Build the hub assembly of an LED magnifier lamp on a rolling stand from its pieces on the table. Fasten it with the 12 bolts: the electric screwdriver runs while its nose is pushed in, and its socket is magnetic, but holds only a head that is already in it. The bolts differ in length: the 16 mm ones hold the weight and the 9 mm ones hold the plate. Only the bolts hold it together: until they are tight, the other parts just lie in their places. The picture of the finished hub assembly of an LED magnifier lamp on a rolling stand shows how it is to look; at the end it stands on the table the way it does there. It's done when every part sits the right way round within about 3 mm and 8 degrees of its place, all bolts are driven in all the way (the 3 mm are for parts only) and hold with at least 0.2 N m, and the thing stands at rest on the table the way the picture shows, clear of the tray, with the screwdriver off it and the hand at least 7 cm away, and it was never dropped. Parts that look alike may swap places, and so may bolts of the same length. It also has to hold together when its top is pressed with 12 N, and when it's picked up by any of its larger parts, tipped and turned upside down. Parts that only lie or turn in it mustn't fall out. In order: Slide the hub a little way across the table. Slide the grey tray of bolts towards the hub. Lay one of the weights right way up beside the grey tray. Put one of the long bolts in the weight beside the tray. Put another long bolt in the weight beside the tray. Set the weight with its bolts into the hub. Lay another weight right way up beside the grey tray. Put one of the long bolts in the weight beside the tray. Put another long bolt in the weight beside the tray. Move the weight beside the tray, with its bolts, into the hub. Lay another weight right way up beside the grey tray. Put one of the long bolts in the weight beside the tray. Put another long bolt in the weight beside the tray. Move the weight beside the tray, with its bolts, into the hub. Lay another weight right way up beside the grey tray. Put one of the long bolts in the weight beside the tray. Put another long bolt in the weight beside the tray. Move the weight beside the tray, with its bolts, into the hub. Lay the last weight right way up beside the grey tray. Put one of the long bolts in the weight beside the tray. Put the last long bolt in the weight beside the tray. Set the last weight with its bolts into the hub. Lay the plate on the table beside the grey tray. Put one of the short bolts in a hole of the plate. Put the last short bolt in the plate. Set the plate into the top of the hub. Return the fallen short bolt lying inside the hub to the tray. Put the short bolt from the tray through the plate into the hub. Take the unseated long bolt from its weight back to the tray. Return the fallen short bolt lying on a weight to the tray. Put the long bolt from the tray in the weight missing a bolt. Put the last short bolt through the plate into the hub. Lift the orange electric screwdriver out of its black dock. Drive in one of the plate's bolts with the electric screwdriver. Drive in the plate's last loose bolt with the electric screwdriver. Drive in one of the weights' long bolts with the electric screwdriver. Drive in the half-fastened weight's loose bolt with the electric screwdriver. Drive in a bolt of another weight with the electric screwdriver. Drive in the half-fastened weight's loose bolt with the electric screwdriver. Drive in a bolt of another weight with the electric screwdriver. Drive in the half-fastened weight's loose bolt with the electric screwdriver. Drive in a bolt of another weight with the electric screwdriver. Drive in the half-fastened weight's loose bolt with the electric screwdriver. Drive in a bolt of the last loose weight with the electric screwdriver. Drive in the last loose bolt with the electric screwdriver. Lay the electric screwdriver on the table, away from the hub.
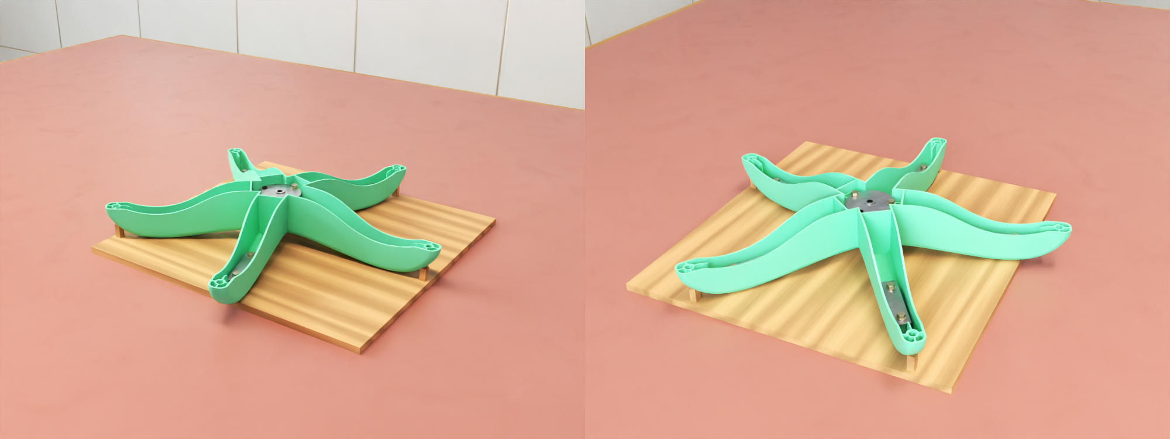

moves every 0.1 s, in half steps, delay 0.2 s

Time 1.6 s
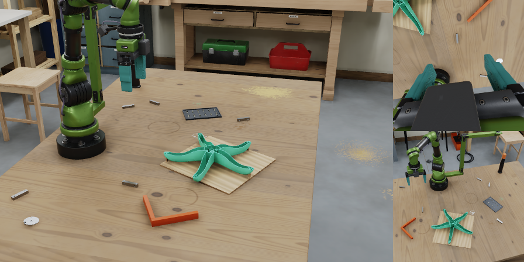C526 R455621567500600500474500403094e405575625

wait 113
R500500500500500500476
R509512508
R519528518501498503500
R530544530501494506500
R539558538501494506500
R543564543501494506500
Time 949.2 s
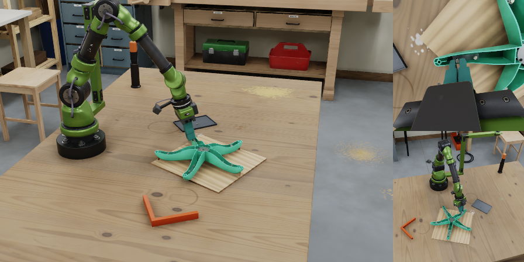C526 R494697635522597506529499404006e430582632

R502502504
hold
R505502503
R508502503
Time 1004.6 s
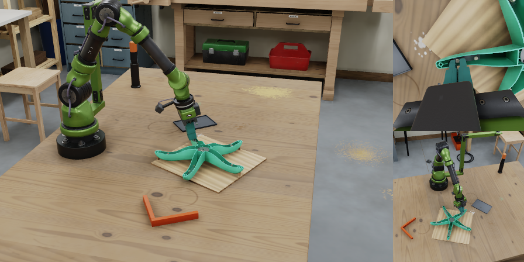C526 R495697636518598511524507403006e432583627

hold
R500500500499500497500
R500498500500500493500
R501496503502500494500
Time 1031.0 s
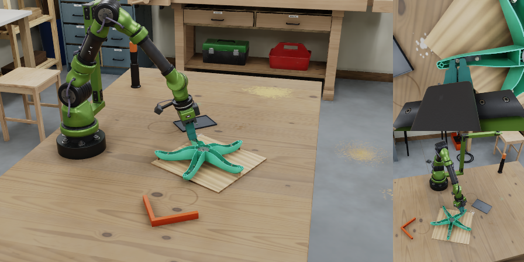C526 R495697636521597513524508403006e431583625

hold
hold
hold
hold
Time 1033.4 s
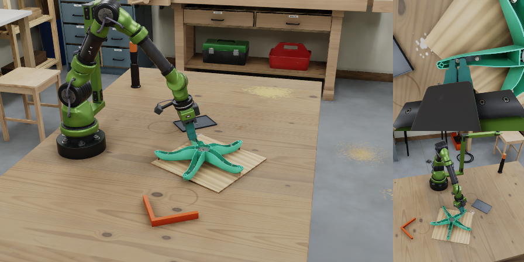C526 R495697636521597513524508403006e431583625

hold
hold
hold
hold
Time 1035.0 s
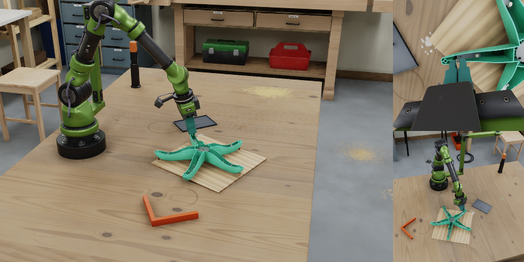C526 R495690637518598512526507404006e427581627

R492472530488472521500
R492476530487472520500
R493480532487472520500
R494484530488472518500
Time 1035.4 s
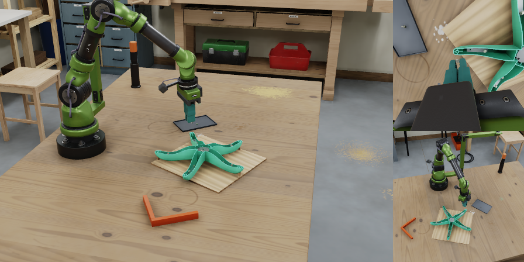C526 R493682643503600507543506410006e428581630

R493490529486472517500
R493492529484474516500
R493496529483474518500
R496498528482472517500
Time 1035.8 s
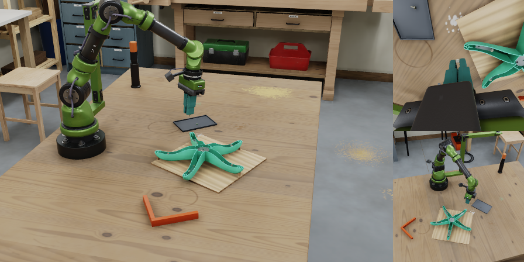C526 R491679650487599494563504422006e434584635

R496498528481472514500
R497498527481472514500
R497498527481472514500
R497500527481472511500
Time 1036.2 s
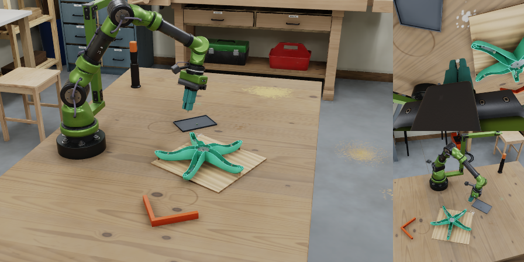C526 R490678657478595476577502437006e441588642

R497498527481474511500
R498498528479474510500
R498498528478472507500
R499500526478472507500
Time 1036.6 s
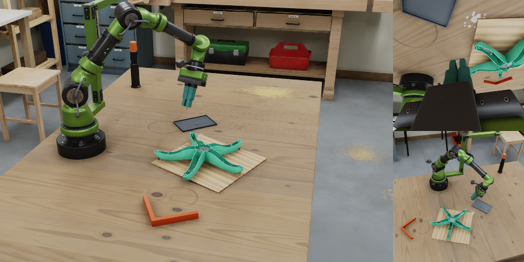C526 R489678662476589460588502452006e444591648

R501502527478472507500
R501506527477472506500
R501514527478472504500
R503522528478472504500
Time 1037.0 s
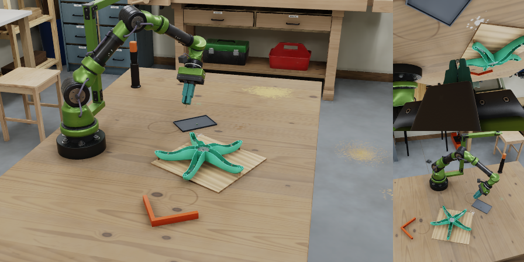C526 R489678669483578439597500474006e446598660

R502530530477472502500
R502538530477474499500
R503546528477472499500
R503552528478472500500
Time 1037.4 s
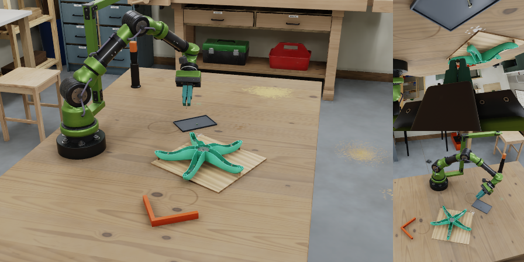C526 R489683675496565424600500495006e447605672

R504554527481476499500
R503552521486482500500
R502546511491490499500
R501538503
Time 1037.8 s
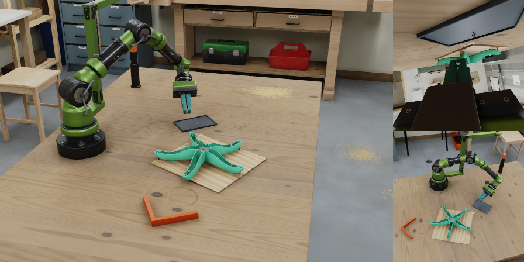C526 R490693680510553416599500512006e447614680

R500526500
R500516500
hold
R500502500500500500514
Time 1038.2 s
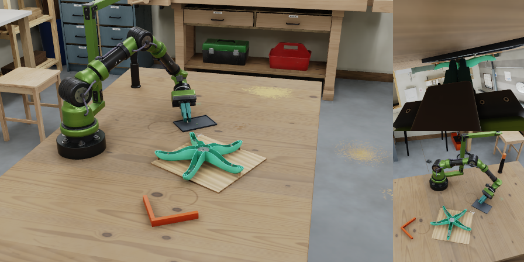C526 R490702682514550415599500517006e448621684

R500500500500500500507
hold
hold
hold
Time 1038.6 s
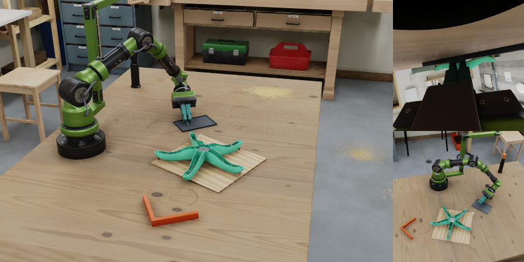C526 R490702682514550415599500517006e448621684

hold
hold
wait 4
Re462494535
R499494502500500500519
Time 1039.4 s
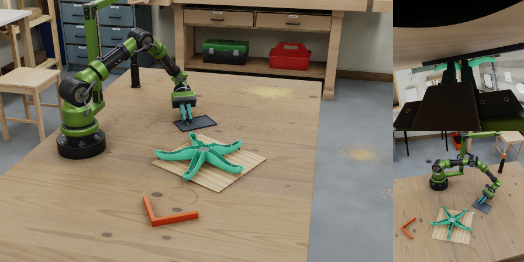C526 R490702682514550415599500517013e448621684

R499476504496500499500
R500462500491500499500
R501458503487500498500
R501462503485500497500
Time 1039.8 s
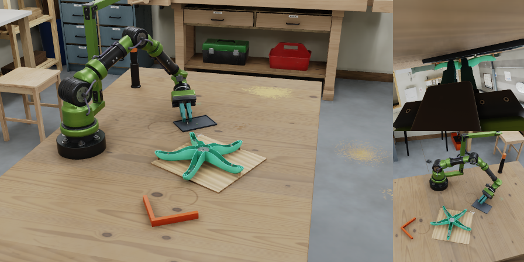C526 R490699682514548413599500517024e442619689

R499480502
hold
hold
hold
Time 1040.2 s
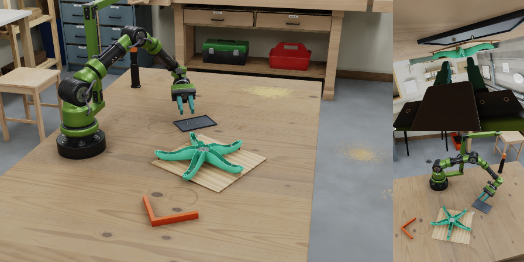C526 R490693683515541410599500517032e442619689

Re506500494
hold
hold
hold
hold
